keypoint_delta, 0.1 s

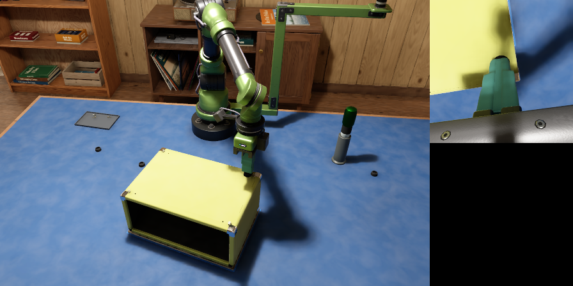R 77 640 726, 0 100 0, 40 0 92, 0. Camera 814, -1 61 79, 100 1 0

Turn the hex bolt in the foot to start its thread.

R500500501509500497491500500
